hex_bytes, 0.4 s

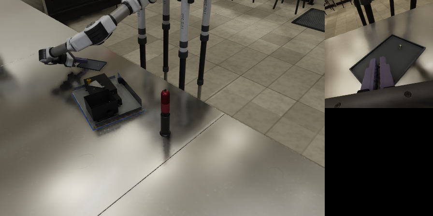R -452 825 1413, 75 43 50, 56 0 -83, 6. Base. Camera 856, 0 64 77, 100 0 0

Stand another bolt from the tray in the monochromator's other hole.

87A8EB73C88156B517FFC800800800
